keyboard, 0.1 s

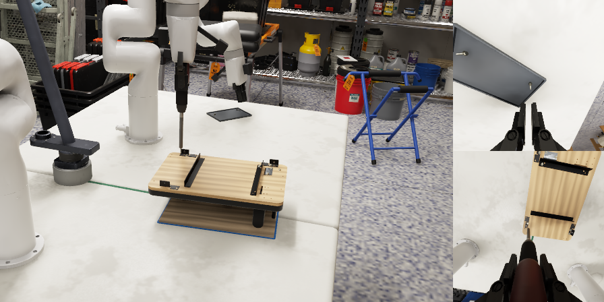R -91 309 1120, 1 100 -1, -1 -1 -100, 34. L 87 542 1763, 24 96 -11, 38 1 93, 8. Camera 610, 2 40 91, 100 -5 0

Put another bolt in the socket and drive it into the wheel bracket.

R> x34 L> f4 w1 z2
